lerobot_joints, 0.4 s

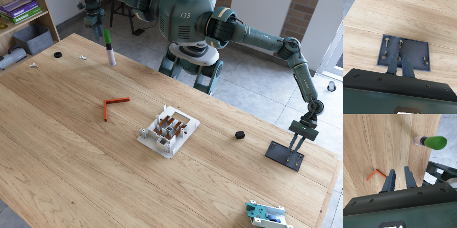R joints 115 76 -92 125 -71 105 127, 329 -310 266, -1 1 -100, -97 -26 1, 24. L joints 113 121 -130 68 -41 45 -81, 242 717 25, 74 -2 -67, -3 -100 0, 13. Torso joints 338. Base. Camera 1104 669 1027, -55 -38 -75, -57 82 0
{"right_j1.pos": 115.2, "right_j2.pos": 76.1, "right_j3.pos": -91.9, "right_j4.pos": 125.1, "right_j5.pos": -71.3, "right_j6.pos": 104.7, "right_j7.pos": 126.7, "right_grip.pos": 22, "left_j1.pos": 112.9, "left_j2.pos": 121.4, "left_j3.pos": -130.1, "left_j4.pos": 68.3, "left_j5.pos": -41.2, "left_j6.pos": 45.3, "left_j7.pos": -80.9, "left_grip.pos": 12, "t1.pos": 337.7, "forward.pos": 0.0, "left.pos": 0.0, "turn_left.pos": 0.0}

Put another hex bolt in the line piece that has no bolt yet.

{"right_j1.pos": 115.2, "right_j2.pos": 76.1, "right_j3.pos": -91.9, "right_j4.pos": 125.1, "right_j5.pos": -71.4, "right_j6.pos": 104.6, "right_j7.pos": 126.7, "right_grip.pos": 22, "left_j1.pos": 97.6, "left_j2.pos": 122.0, "left_j3.pos": -117.2, "left_j4.pos": 79.7, "left_j5.pos": -42.6, "left_j6.pos": 44.6, "left_j7.pos": -65.2, "left_grip.pos": 0, "t1.pos": 337.8, "forward.pos": 0.0, "left.pos": -0.1, "turn_left.pos": 0.0}
